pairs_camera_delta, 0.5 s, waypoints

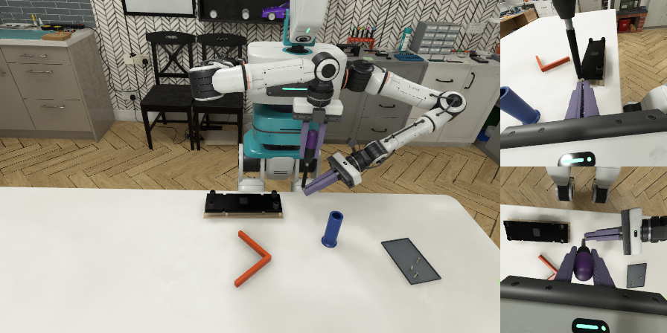R 178 -41 895, -4 81 58, 100 6 -3, 31. L 190 81 992, -87 50 3, -29 -56 77, 3. Base. Camera 718, 4 -81 -58

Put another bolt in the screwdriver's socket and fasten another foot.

R: position x=+5 y=+2 z=+11 rotation rx=+0.0 ry=-0.3 rz=-0.3 grip=-10 | L: position x=+0 y=+0 z=+0 grip=-3 | base forward=+0 left=+0 turn_left=+0.0
